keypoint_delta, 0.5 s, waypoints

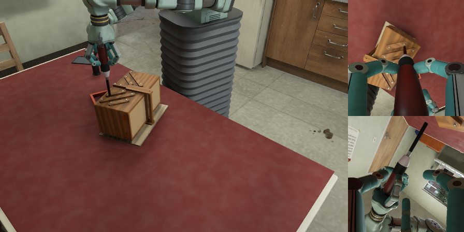R -274 491 1028, 32 12 -94, 95 1 33, 70, tips 0 -43 146, 37 22 146, -37 22 146. L -258 483 943, -5 100 -2, -78 -5 -63, 26, tips 0 23 132, 18 -10 132, -18 -9 132. Base. Camera 835, 0 61 79, 100 1 0

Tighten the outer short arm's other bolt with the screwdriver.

R506517488503500502495499499t500500500i500500500m501500500 L502514505512501509488500490t501484488i480515481m515508490 B500500500
